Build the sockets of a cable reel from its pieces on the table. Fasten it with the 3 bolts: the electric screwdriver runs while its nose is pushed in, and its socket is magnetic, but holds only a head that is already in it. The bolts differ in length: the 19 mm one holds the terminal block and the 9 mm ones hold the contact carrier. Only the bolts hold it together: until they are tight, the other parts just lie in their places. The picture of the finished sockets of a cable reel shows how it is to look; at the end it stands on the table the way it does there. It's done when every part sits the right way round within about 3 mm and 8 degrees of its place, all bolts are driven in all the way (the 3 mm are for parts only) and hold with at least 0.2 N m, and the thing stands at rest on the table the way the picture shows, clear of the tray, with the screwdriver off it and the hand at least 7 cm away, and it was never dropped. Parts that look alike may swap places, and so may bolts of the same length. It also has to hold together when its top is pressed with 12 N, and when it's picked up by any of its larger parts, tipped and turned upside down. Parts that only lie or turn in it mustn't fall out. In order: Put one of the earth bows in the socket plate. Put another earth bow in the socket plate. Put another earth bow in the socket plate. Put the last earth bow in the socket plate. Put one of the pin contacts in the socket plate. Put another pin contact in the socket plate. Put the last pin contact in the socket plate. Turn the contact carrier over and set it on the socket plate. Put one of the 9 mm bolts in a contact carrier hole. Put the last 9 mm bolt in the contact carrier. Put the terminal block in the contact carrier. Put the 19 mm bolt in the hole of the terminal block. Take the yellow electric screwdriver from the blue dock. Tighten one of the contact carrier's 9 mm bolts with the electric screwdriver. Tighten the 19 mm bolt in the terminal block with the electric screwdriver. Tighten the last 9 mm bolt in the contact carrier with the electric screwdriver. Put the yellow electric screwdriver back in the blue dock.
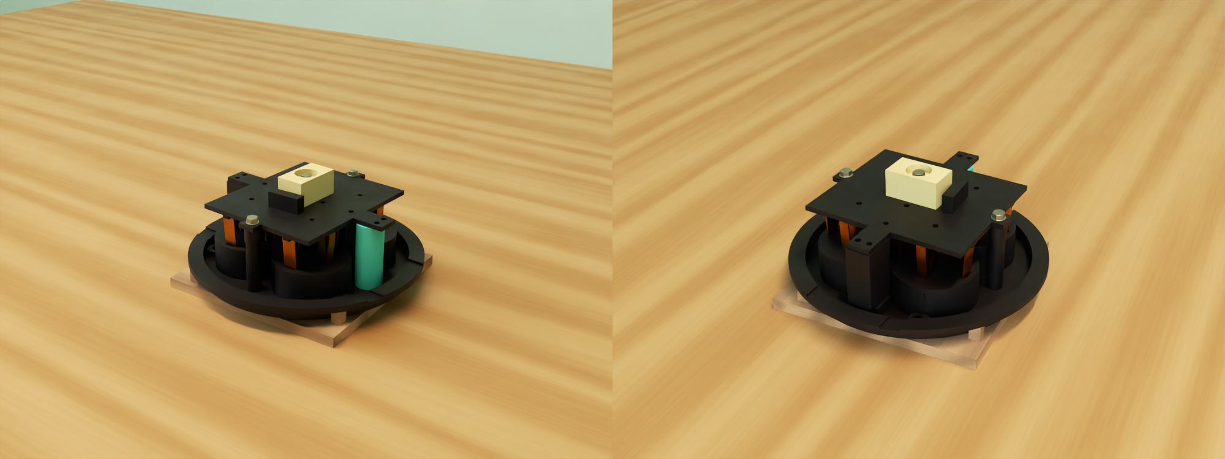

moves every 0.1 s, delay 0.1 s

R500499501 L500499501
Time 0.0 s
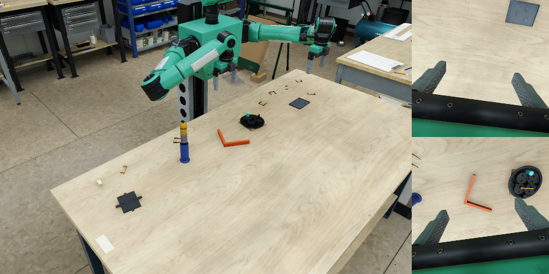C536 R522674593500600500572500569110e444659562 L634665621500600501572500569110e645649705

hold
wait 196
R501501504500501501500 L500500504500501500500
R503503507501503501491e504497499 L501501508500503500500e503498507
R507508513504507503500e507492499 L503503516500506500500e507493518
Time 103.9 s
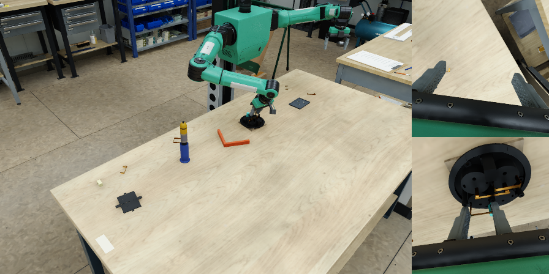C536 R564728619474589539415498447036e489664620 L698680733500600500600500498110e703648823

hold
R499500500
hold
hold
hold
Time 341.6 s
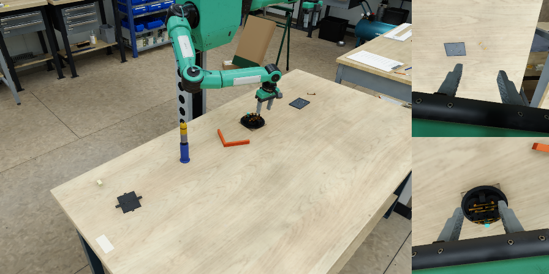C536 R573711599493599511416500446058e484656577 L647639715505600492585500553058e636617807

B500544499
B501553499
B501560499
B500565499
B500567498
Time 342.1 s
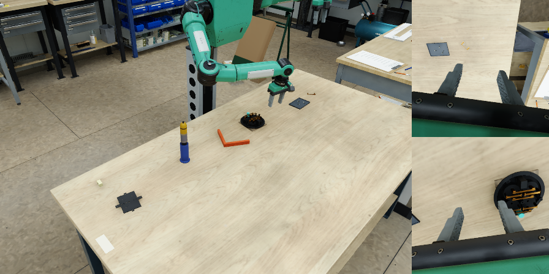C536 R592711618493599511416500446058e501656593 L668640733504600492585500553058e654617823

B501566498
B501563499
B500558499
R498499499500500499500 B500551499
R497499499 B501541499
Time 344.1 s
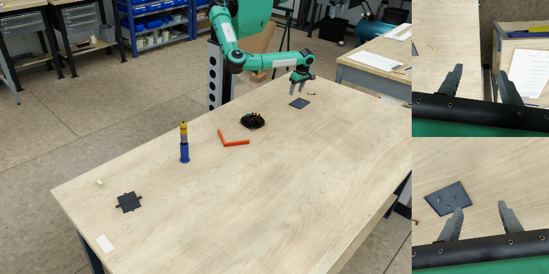C536 R624711648494599510415500447058e535656626 L700640763504600492585501552058e689617855

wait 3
R499499501500499500500
R500499502499497499500
R503499504497493497500
R508499508495487496500
R513499512494482495500
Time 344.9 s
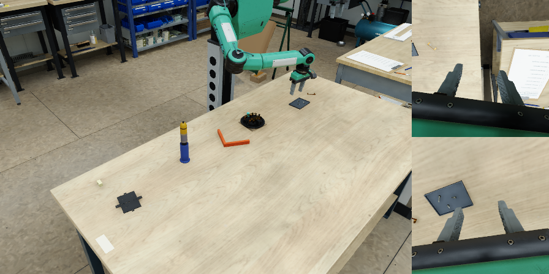C536 R625711649496600507419501441058e535656626 L700640763504600492585501552058e689617855

R517498516493478493500
R519499517493475492500
R520500518493474491500
R520500519494474490500
R520499520495474489500
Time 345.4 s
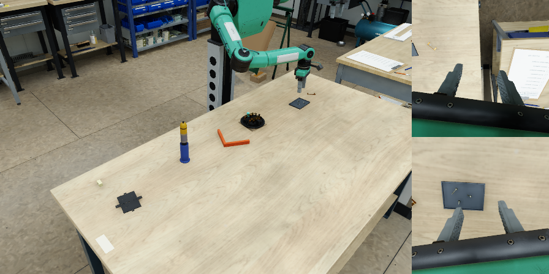C536 R635711657509600495452500412058e542655628 L700640763504600492585501552058e689617855

R519499519496474488500
R518498519497473488500
R517498519499474488500
R517498520500474488500
R517498521501474488500
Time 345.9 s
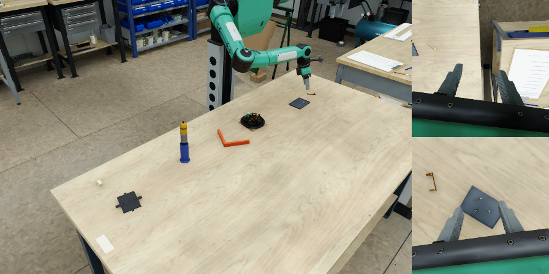C536 R645711668531595499499500400058e544655628 L700640763504600492585501552058e689617854

R517498522502474488500
R516500522504474488500
R515503521505474488500
R513506519505474489500
R512509519506474489500
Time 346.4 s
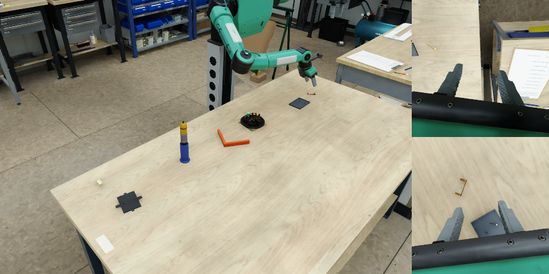C536 R655712679545586523546500411058e544658630 L700640763504600492585501552058e689617854

R511512518507474490500
R509516518508474491500
R508518517509474492500
R507519517510474492500
R506518516510473493500
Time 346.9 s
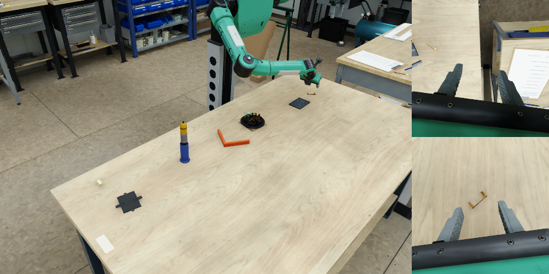C536 R660720688539574555581500442058e548665636 L700640763504600492585501552058e689617854

R505518516510473494500
R505516516510476496500
R504514514509479497500
R502510511507484498500
R500506507504489498500
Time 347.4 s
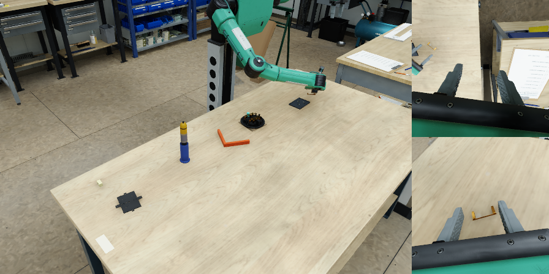C536 R664729696514559580598500482058e564674651 L700640763504600492585501552058e690617854

R499504503502494499500
R499501501
R499499500500499500500
hold
hold
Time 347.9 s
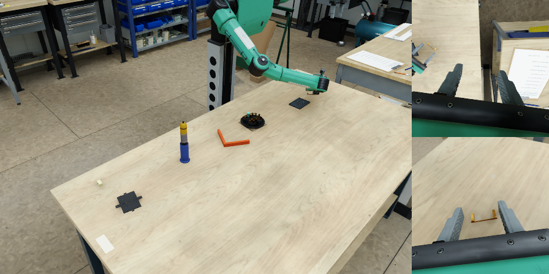C536 R664731698508556583600500490058e570674656 L700640763504600492585501552058e690617854

hold
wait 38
R499500501
R499501500
R499503500
R498503500
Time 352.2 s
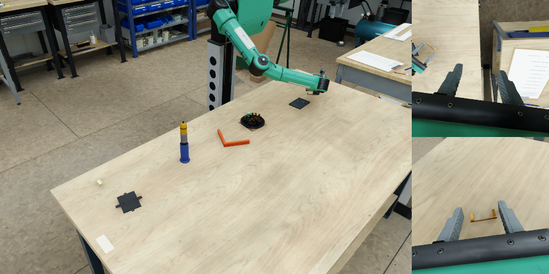C536 R664732698508556582600500490058e570674656 L700640763504600492585501552058e690617854

R498504500
R498504500
R499504501500499500500
R499505501
R499505500
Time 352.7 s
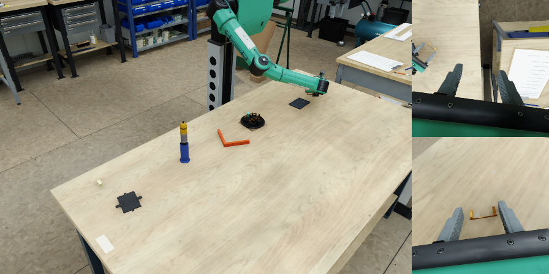C536 R664734698507556583600500491058e571674658 L700640763504600492585501552058e690617854

R498505500
R498504500
R499503500
R499503499
R499502499
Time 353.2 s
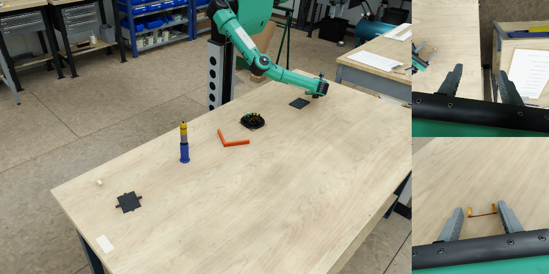C536 R664737698507556583600500491058e572675660 L700640763504600492585501552058e690617854

R498501500
R498501500
R498501500
R498499500
hold
hold
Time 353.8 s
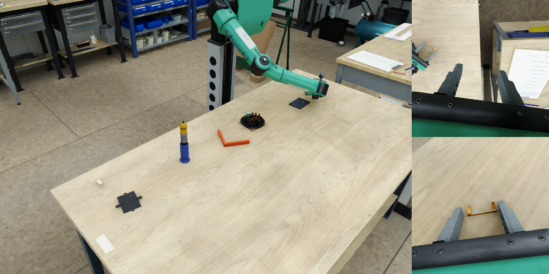C536 R664738697507556583600500491058e572675660 L700640763504600492585501552058e690617854

hold
hold
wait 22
R499499500500499500497
R500499500499499500507
R500499500499500500495
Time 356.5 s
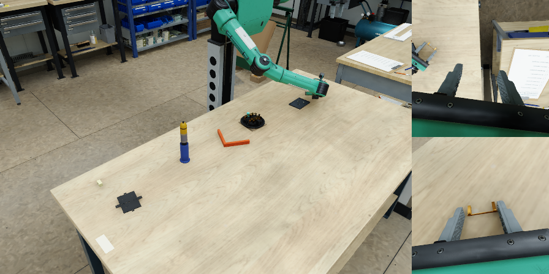C536 R664738697507556583600500492055e572675660 L700640763504600492585501552058e690617854

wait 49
R498499500500500500496
hold
hold
hold
R499499500500500500490
hold
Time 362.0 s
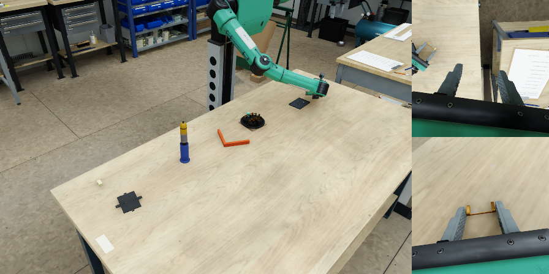C536 R664738697507556582600500492049e573675660 L700640763504600492585501552058e690617854

hold
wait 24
R498498500
R497495500
R497491499500501500500
R497487498499502500500
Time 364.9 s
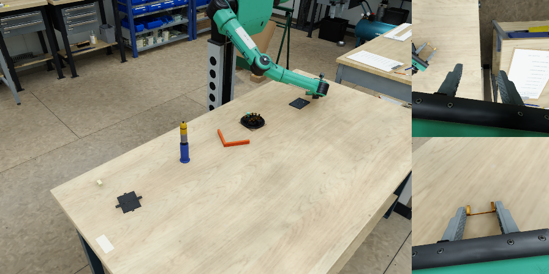C536 R664737697507557582600500492049e572675660 L700640763504600492585501552058e690617854

R495483494497505500500
R492479489494510501500
R489476484491515502500
R486476480489520503500
R483476478488523504500
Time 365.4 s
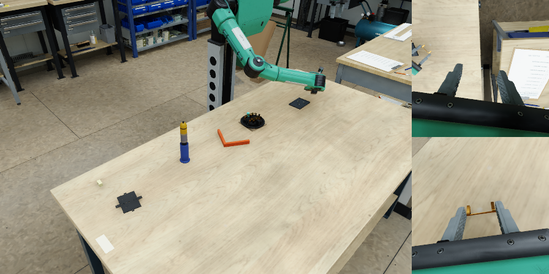C536 R661728693517564575597501477049e561672647 L700640763504600492585501552058e690617854

R482476476488524505500
R481476474488524507500
R481477473488524509500
R481479473489524510500
R479482472490525511500
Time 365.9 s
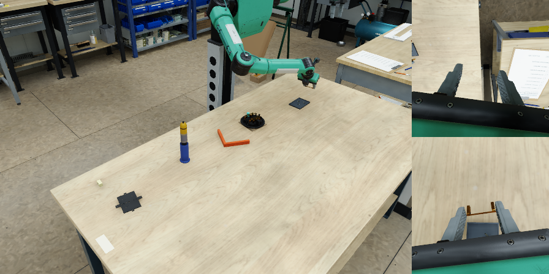C536 R652716680536581546579500438049e543659630 L700640763504600492585501552058e689617855

R476487472491525511500
R475492470492525512500
R474497468493525513500
R472499467494524514500
R470500468495524515500
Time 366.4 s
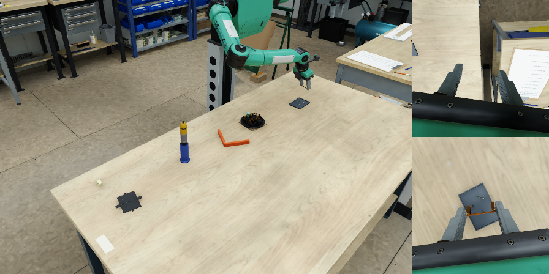C536 R641711664532593516543501410049e536648623 L700640763504600492585501552058e689617855

R470500469496525515500
R471500471497525515500
R470500471499524515500
R469500472501524515500
R468499472502524515500
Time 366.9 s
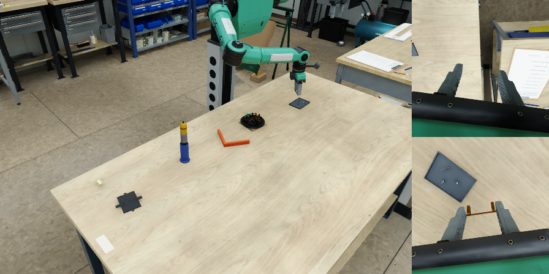C536 R625711647509600501499501400049e532643621 L700640763504600492585501552058e689617855

R469499473503524514500
R470500474504523514500
R470501475505522513500
R471502476505521512500
R473504477506520510500
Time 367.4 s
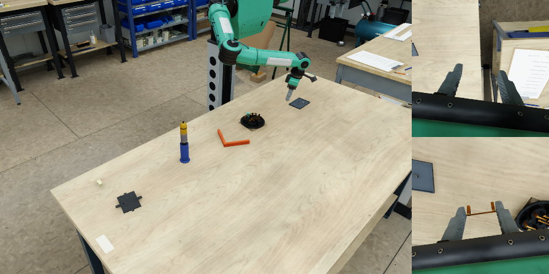C536 R610711633485598509457501410049e526641619 L700640763504600492585501552058e689617855

R475505478507519509500
R476506478507519509500
R476508479507518508500
R477508480507517507500
R481506483506514506500
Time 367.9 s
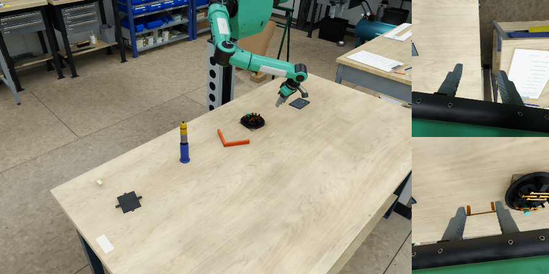C536 R597715621475593528427501431049e520643619 L700640763504600492585501552058e689617855

R486504488505511504500
R491502492503508503500
R494500495502504502500
hold
R499500500500500500500
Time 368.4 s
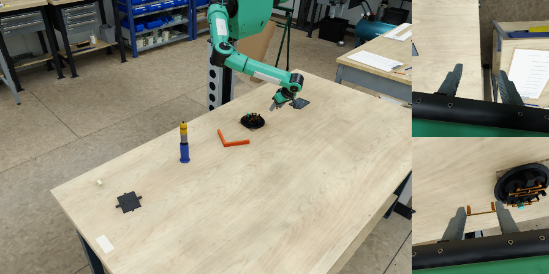C536 R590717615474588541416500446049e518644620 L700640763504600492585501552058e689617855

hold
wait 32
R497499500
R494499500
R487499500
R479500500500501499500
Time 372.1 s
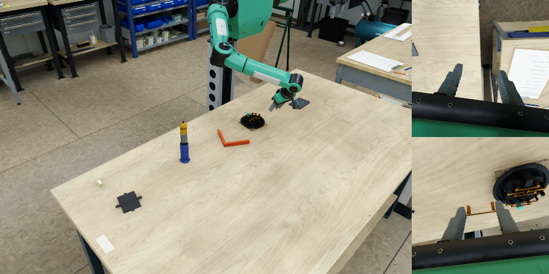C536 R589717615474588541416500446049e517644620 L700640763504600492585501552058e689617855

R473501500
R470501499
R469501498
R469501499
R470501500
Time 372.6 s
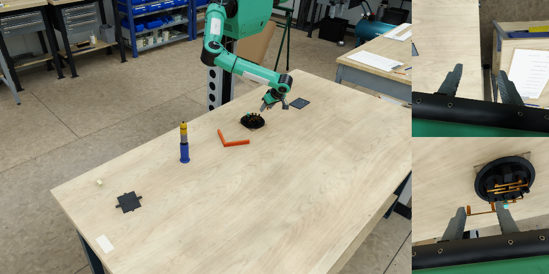C536 R576718614475588541415501447049e504643620 L700640763504600492585501552058e689617855

R473501501
R477502501
R483503501
R488503501
R493504501e497498500
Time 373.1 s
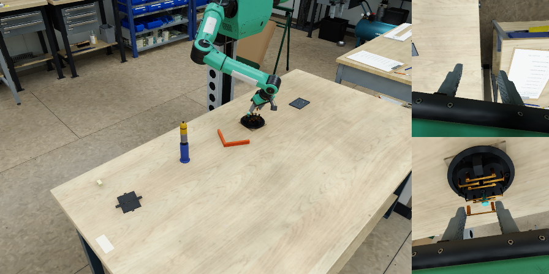C536 R563719614475588541415501447049e493641621 L700640763504600492585501552058e689617855

R495506501
R498507500
R499508500
R500508501
R499508501
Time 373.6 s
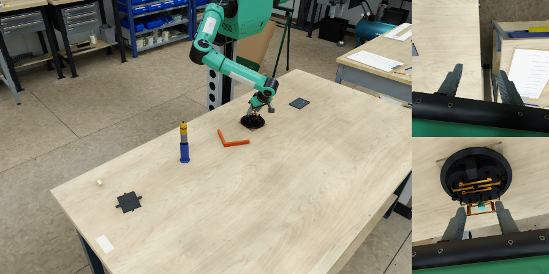C536 R561723614475588541415501447049e492642621 L700640763504600492585501552058e690617854

R499508501
R499508501
R499508500
R499507500
R500504500
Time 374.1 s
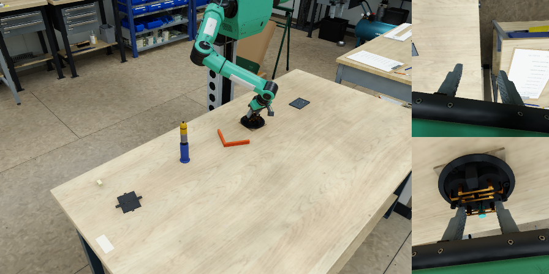C536 R561727614475588541416501446049e493644621 L700640763504600492585501552058e690617854

R500502501
hold
hold
R499499500
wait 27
R499500500
R500501500
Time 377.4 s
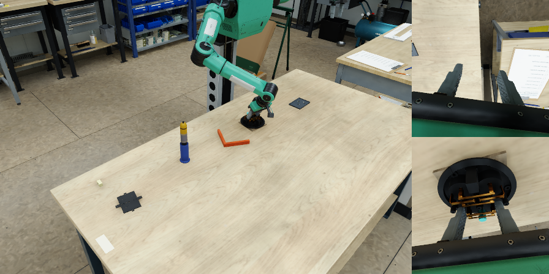C536 R561729614475588541416501447049e494644621 L700640763504600492585501552058e690617854

R500501501
R499501501
R499501501
hold
hold
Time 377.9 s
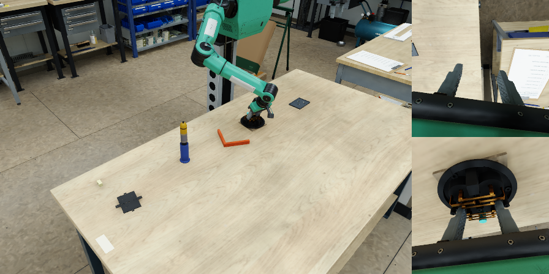C536 R561730614475588541415501447049e494645622 L700640763504600492585501552058e690617854

R499500500
hold
R499499501
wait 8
R500499500
hold
